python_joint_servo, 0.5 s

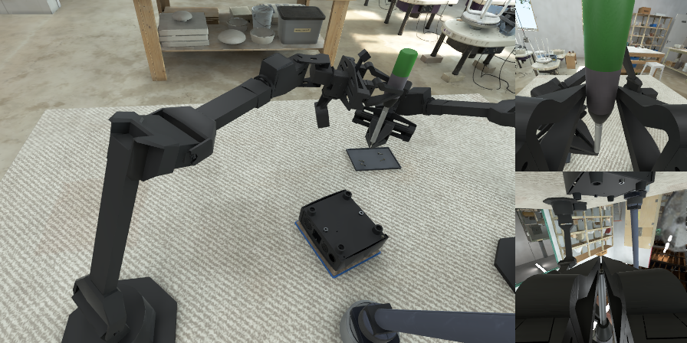R joints 27 41 75 79 110 62, 357 -106 182, -77 64 0, -64 -77 1, 2. L joints 48 27 64 81 51 95, 353 -95 330, -16 -98 -14, -99 16 1, 32. Camera -121 261 625, 67 -13 -73, -14 -99 5
right.servo_j([0.476, 0.717, 1.313, 1.382, 1.927, 1.083])
right.gripper.move(0.002)
left.servo_j([0.843, 0.478, 1.120, 1.414, 0.897, 1.656])
left.gripper.move(0.032)

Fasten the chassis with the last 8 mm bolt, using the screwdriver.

right.servo_j([0.477, 0.723, 1.317, 1.380, 1.926, 1.076])
right.gripper.move(0.000)
left.servo_j([0.843, 0.478, 1.119, 1.409, 0.898, 1.655])
left.gripper.move(0.028)
